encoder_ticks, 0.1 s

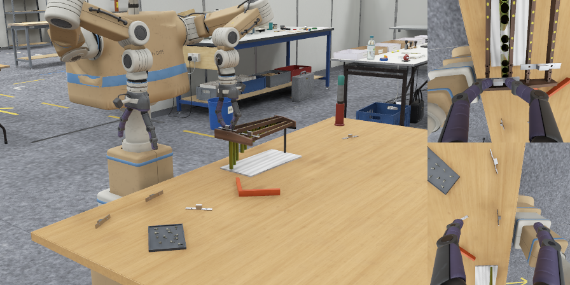R joints 123 37 -126 126 -64 17 -7, 303 -271 216, -10 0 -100, -100 -1 10, 126, tips 0 -74 146, 0 74 147. L joints 108 19 -115 124 -65 3 9, 297 164 170, 0 0 -100, 100 -6 0, 22, tips 0 20 146, 0 -19 146. Torso joints 530. Base. Camera 1503 -1313 640, -63 73 -27, 76 65 -3
3447,2469,619,3476,1317,2245,1968,126,0,-74,146,0,74,147,3282,2260,741,3464,1308,2087,2155,22,0,20,146,0,-19,146,530,0,0,2048

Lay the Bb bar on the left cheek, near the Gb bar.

3447,2469,619,3477,1317,2245,1968,126,0,-74,147,0,74,147,3316,2271,765,3481,1295,2126,2166,25,0,21,146,0,-20,146,530,0,0,2048
